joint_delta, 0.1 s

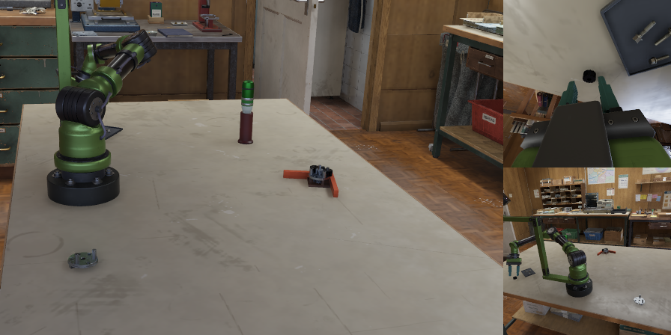R joints -51 70 64 71 -61 83 47, -18 518 37, -40 -7 -92, 54 -82 -17, 42. Camera -49 -1558 633, 27 90 -34, 96 -27 5

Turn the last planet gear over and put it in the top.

R495549503421543580439500
